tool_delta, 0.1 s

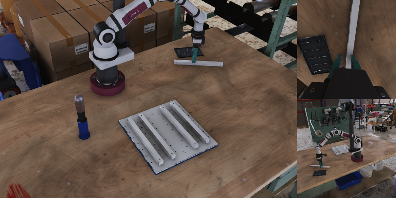R 274 938 1434, 0 100 0, -5 0 -100, 29. Camera 968, 2 65 76, 100 -3 0

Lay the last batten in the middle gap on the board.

R500507506500500500501
